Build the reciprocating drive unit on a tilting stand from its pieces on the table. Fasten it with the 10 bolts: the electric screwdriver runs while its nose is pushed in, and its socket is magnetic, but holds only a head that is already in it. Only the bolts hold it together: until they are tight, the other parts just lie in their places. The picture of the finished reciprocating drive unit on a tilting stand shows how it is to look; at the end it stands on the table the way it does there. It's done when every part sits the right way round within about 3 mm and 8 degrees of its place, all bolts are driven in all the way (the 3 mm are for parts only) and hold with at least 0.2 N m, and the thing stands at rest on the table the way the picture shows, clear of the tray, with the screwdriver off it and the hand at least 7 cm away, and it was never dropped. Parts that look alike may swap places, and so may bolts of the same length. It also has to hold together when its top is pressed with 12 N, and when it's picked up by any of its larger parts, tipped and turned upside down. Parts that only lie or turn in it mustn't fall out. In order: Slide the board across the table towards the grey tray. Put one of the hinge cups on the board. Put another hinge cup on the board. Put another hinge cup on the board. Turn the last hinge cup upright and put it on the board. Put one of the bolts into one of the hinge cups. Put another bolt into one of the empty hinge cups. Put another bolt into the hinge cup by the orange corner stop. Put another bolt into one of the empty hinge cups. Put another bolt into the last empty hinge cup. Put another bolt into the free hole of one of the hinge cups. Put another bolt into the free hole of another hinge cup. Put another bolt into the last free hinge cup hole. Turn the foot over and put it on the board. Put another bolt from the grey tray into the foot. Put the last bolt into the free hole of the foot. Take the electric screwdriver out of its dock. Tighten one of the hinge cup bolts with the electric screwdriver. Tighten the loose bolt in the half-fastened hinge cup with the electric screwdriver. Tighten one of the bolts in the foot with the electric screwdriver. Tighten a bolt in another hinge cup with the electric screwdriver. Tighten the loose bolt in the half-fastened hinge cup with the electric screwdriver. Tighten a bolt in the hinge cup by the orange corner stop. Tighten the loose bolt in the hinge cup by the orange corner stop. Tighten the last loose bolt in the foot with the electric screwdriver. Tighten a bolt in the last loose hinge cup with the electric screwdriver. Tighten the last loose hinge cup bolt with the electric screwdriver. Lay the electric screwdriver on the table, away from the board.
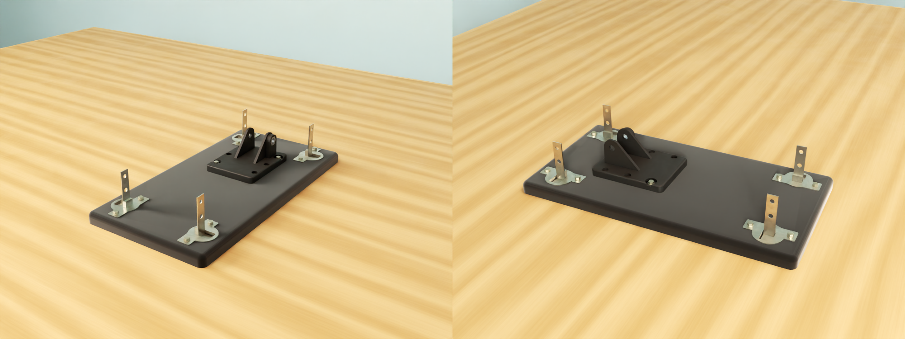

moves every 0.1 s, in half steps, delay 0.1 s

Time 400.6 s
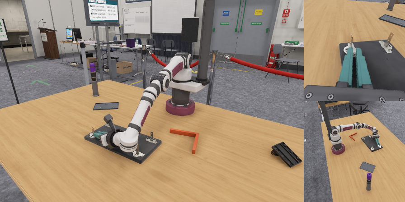C522 R440612428434533567571499570006

hold
hold
hold
hold
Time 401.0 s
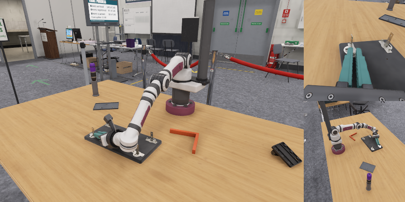C522 R440612428434533567571499570006

hold
hold
hold
hold
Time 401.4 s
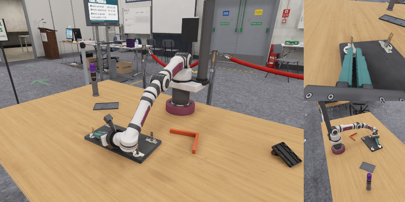C522 R440612428434533567571499570006

hold
hold
hold
hold
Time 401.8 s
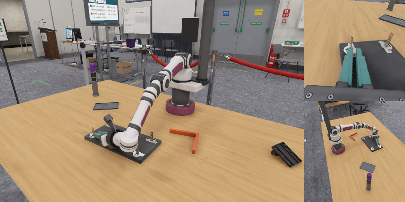C522 R440612428434533567571499570006

hold
hold
hold
hold
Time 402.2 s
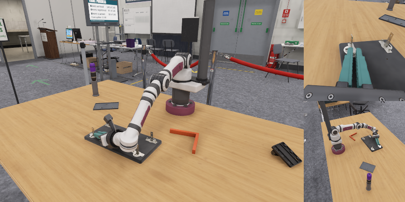C522 R440612428434533567571499570006

hold
hold
hold
hold
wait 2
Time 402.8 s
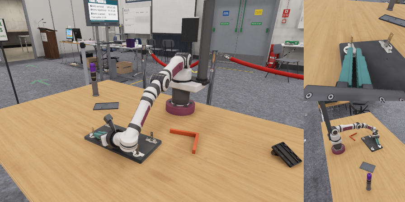C522 R440612428434533567571499570006

hold
hold
hold
hold
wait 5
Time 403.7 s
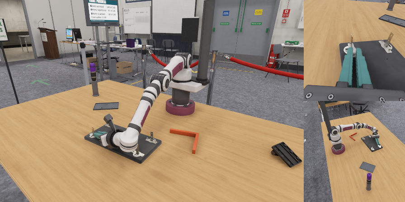C522 R440612428434533567571499570006

hold
hold
hold
hold
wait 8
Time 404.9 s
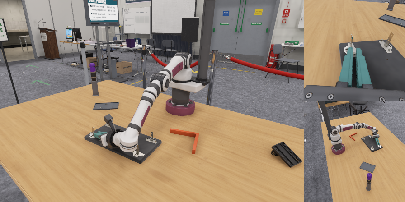C522 R440612428434533567571499570006

hold
hold
hold
hold
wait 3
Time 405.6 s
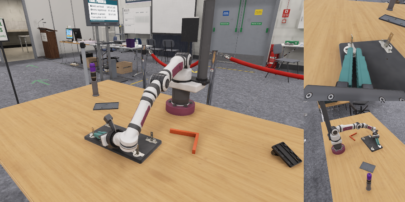C522 R440612428434533567571499570006

hold
hold
hold
hold
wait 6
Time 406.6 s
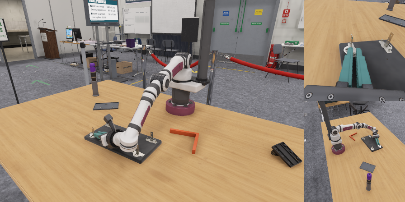C522 R440612428434533567571499570006

hold
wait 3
R500502500500500500515
R500502500500500500505
hold
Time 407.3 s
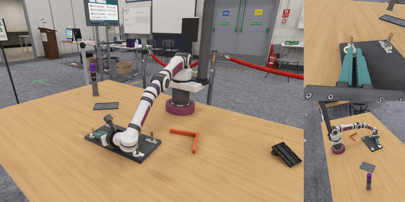C522 R440612428434533567571499570006

hold
hold
R500486500
R500468500
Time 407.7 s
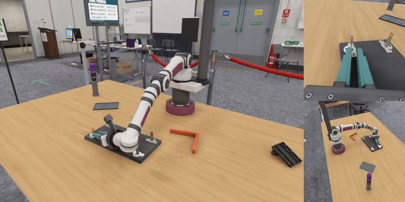C522 R440613428434533567571499570011

R499450506496500497500
R500436516493502495505
R500434530487504490500
R500438544484506486500
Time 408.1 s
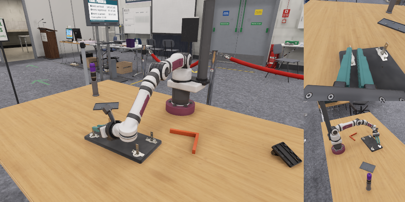C522 R439603429434536566571500571011

R499446559478506483497
R500458569474508482500
R503468577473508480500
R503476579473508478500
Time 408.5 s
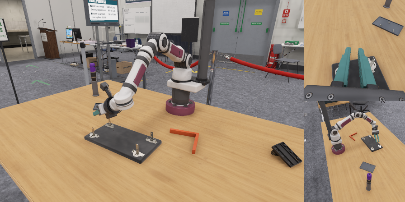C522 R439591441441553561573503568013

R500482581471508478500
R498486581471508478500
R498494583473508478500
R500500585473508478500
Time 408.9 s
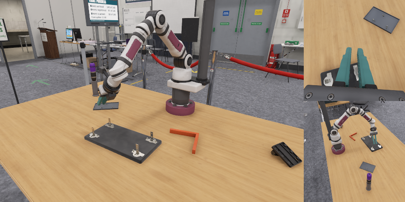C522 R439587458454574550577505564013

R499504587473508478500
R499506587473506480500
R500508585473506480500
R498510581473508478500
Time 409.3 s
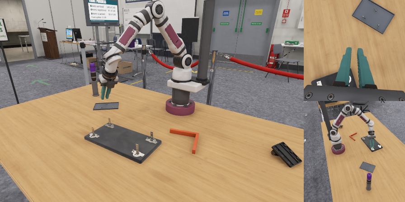C522 R439587477469589534580505559013

R499514579473508478500
R499520577473506480500
R501528573474506482500
R500534571474506482500
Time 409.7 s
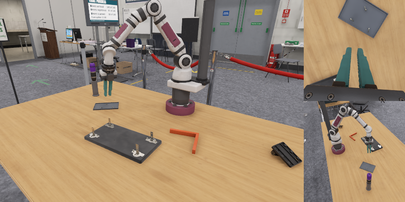C522 R439590494485598515584504554013

R500544567477504480500
R499556561478504483500
R499566546484504487500
R502568531491502493500
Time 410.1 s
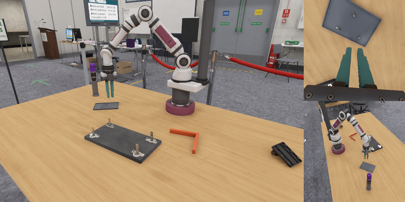C522 R438600508499600496587502550013

R502560514496500497500
R501546504
R502528500500500500500
hold
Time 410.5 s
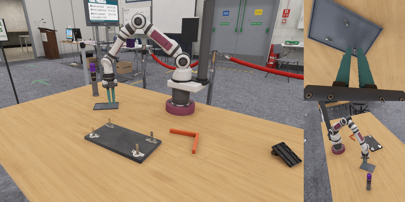C522 R439612513503600491587502549013

hold
hold
R500500500
hold
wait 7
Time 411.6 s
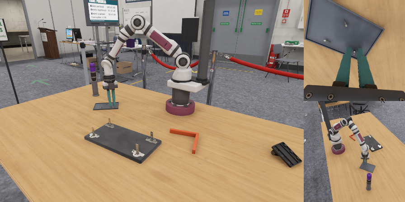C522 R439614512503600491587502549013

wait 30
R500504502
R500510502
R500512502
R500512500500500500487
hold
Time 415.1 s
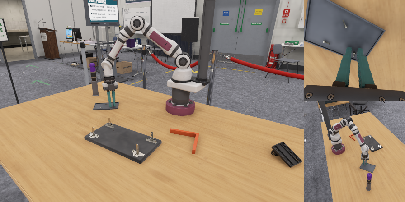C522 R439615513503600491587502549013

R500502500
hold
hold
hold
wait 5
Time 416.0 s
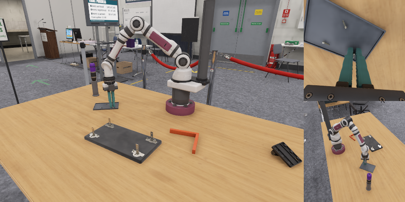C522 R439616513503600491587502549006

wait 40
R502498500
R502482498502500502500
R501462494501498504500
R507448481501494504500
R517442466504490501500
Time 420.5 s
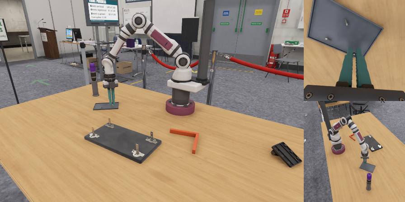C522 R439610512501600492587503550006

R528448446507482495500
R539456429509476491500
R541470425514474488500
R541480429518472485500
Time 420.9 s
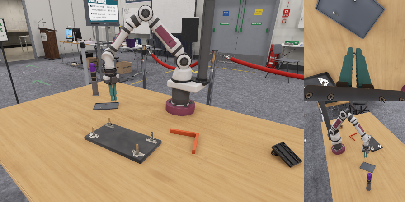C522 R446600500504600499579497561006

R538486435522472485500
R537490439522474489500
R535492438524474491500
R531494440525474494500
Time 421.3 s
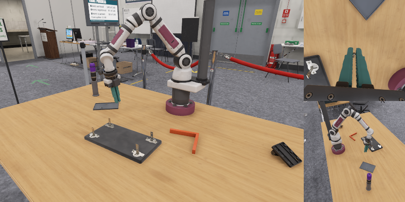C522 R454597486511598518564480574006

R529496442525476496500
R528498446524476500500
R526498445526476502500
R524498445525474506500
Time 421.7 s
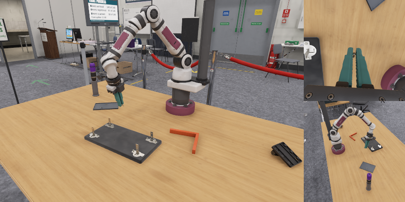C522 R460596474507592538549463579006

R524498445525474510500
R524496447523476511500
R522496447522478513500
R521496442522478517500
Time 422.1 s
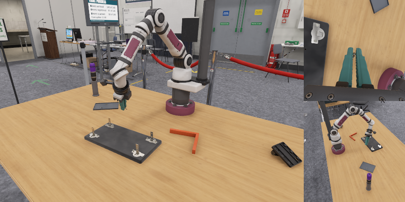C522 R466595462491583555538451579006

R521496442519478519500
R522498445517478521500
R523498443515480524500
R521496440512480528500
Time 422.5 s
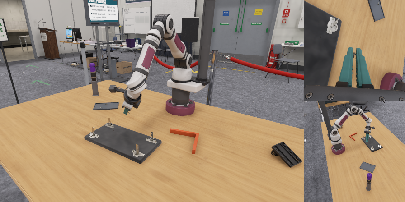C522 R471595450469571564533445577006

R521496438510480530500
R523496437508482529500
R523496437504482531500
R521496436501482533500
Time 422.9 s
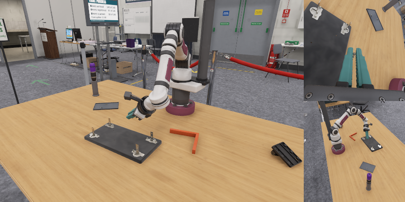C522 R476594436446557562534447578006

R521498436497484534500
R523500439493486533500
R525500439489486533500
R523502441487488532500
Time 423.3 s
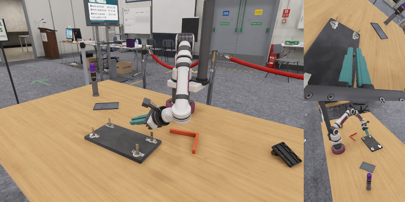C522 R481594423427542554537458583006

R521506440483490530500
R521508438480490529500
R524514433478490527500
R526524431474490523500
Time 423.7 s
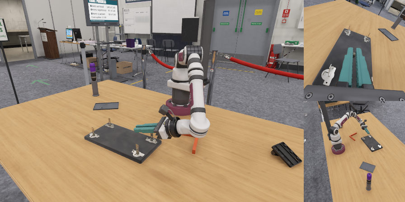C522 R486595409415530543538478590006

R523540439475492517500
R517552450478494511500
R511552469485494506500
R502542486
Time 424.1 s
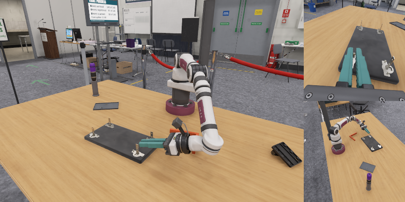C522 R491604398410526535536498593006

R499526496498498500500
hold
hold
hold
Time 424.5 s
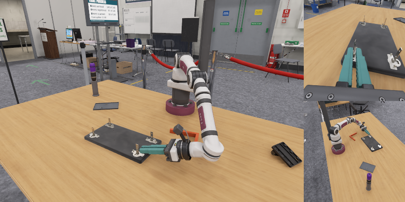C522 R491609397410527533534500594006

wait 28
R500502500
R500504500
R500506500
R500506500
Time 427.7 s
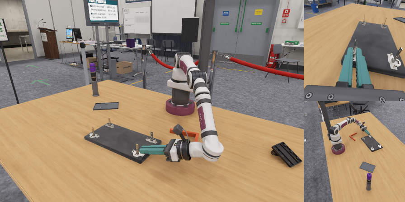C522 R491609397410527533535500594006

R500506500
R500506500
R500504500
R500504500
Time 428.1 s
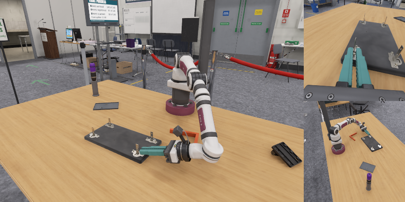C522 R491610397410527533535500594006

hold
hold
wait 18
R500502500
R500504500
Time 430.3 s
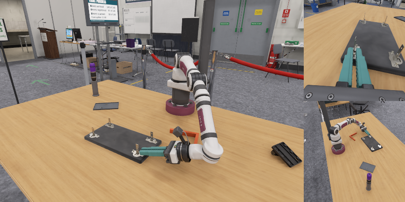C522 R491611397410527533535500594006

R500506500
R500506500
R500506500
hold
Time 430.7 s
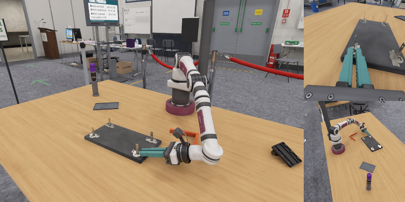C522 R491612397410527533535500594006

hold
hold
hold
hold
hold
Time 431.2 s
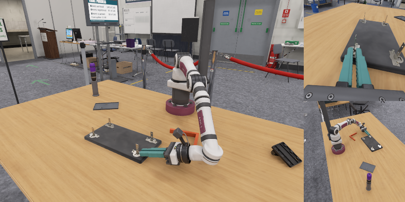C522 R491612397409526533535500594006

hold
hold
hold
hold
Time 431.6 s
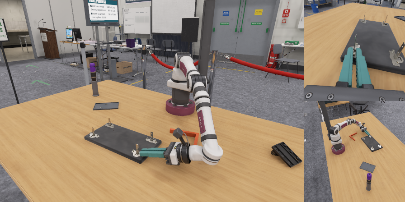C522 R491612397409526533535500594006

hold
hold
hold
hold
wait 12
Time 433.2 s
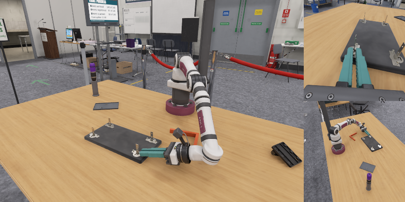C522 R491612397409526533535500594006

hold
hold
hold
hold
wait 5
